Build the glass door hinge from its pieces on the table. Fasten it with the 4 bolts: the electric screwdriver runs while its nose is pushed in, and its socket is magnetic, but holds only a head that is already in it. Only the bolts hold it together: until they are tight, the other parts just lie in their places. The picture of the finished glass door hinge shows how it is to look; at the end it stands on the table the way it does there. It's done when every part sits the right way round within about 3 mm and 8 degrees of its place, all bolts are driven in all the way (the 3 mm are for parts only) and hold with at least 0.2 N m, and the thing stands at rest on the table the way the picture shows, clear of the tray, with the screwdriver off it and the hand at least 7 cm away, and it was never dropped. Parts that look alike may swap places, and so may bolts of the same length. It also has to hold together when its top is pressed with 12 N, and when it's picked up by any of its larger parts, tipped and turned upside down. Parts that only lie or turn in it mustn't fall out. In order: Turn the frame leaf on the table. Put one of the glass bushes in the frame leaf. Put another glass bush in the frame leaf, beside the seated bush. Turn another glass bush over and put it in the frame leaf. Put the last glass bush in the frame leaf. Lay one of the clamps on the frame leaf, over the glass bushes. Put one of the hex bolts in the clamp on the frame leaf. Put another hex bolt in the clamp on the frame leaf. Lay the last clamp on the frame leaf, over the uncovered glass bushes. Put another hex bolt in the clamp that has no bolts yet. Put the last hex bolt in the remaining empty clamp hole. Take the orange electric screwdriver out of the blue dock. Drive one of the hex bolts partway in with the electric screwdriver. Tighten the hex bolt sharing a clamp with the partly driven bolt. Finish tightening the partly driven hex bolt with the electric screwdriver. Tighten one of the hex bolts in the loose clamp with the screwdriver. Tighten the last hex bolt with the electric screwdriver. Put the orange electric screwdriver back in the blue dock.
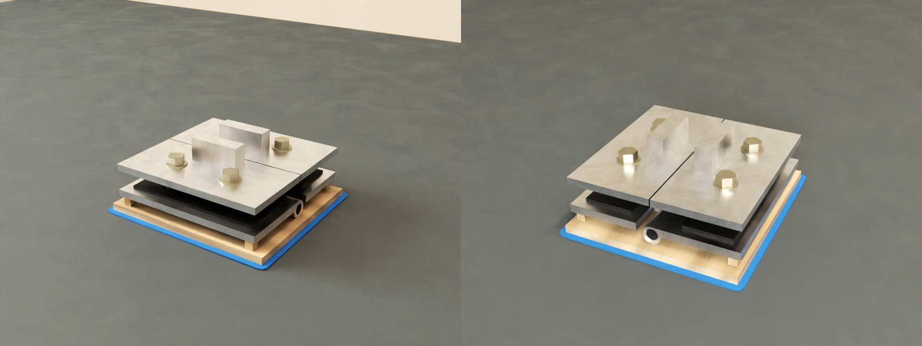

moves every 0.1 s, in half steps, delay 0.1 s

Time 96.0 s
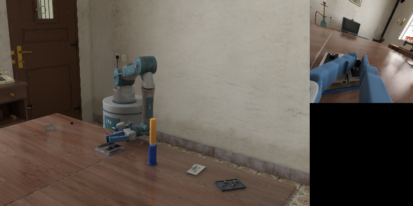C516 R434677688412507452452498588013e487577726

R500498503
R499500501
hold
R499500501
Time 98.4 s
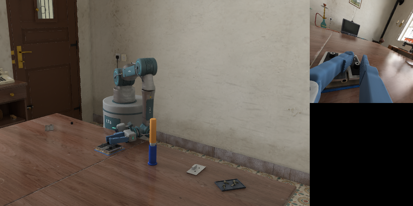C516 R434677689412506452452498588022e487579726

R520468514
R520472514
R513482510
R507490504
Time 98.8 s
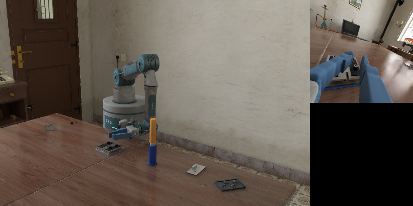C516 R438672691412506452452498588022e490573729

hold
hold
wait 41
R497496503499500499503
R483494508501502496503
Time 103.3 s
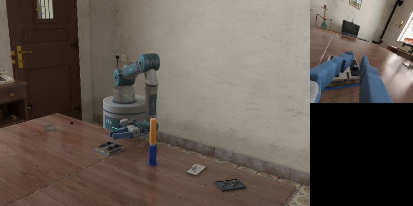C516 R439671691412506452452498588022e491573730

R464492513507504493503
R442490522511506486495
R425488530514510481500
R415486541516512475500
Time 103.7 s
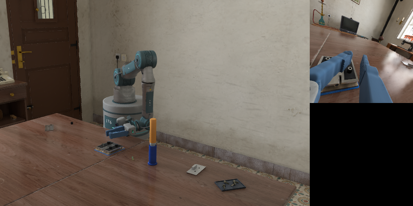C516 R432670693412513455454497589025e485567730

R414484547517514472500
R417486553517516470500
R423488554517516468500
R428490557515516467500
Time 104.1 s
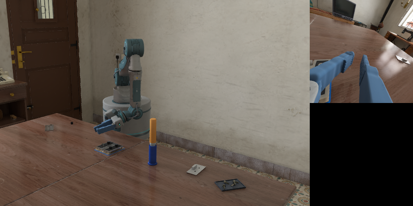C516 R414668702413535466462494592021e467550734

R433490558513516468500
R435492561512516468500
R436494561511516468500
R440494563510516467500
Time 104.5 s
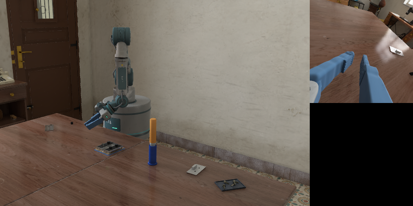C516 R399666714421558480471492595021e449535745

R449494566509516467500
R453494568506516466500
R455498570504516466500
R458500571503516466500
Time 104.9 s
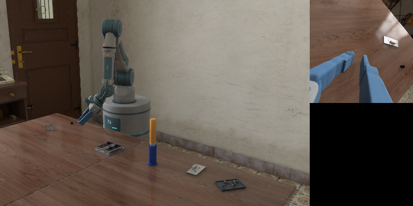C516 R387666727436576492480493598021e435525760

R460502575504518466500
R462502578503518466500
R467502578499516467500
R470502575498516469500
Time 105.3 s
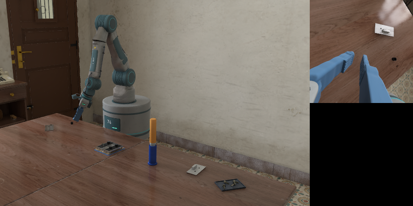C516 R378666743457590501490495599021e424520774

R471504572499514472500
R474510573498514472500
R480516577497516472500
R484524578496516472500
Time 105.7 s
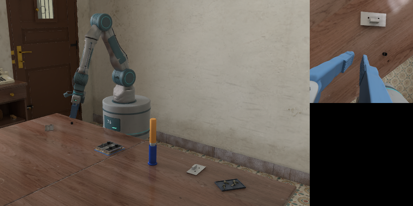C516 R371667758478597502500498600021e415519784

R490538568497514472500
R495548550497510478500
R500546526499506488500
R503534508
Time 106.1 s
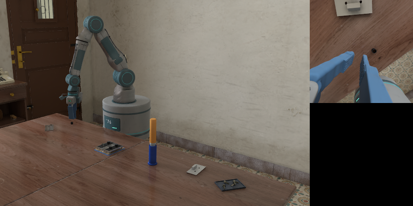C516 R368676773497600500511500599021e401523790

hold
R502502500
hold
R502498500
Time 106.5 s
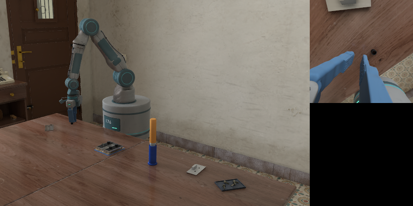C516 R368680774499600500512500599021e397526788

hold
hold
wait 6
R499498506504500500500
R494498515510500499500
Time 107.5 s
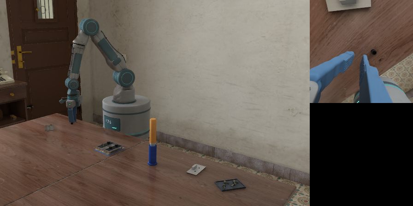C516 R368680774498600501512500599021e397526788

R489498527520500496500
R486500536528500497500
R482502538532500496500
R484504536530500497500
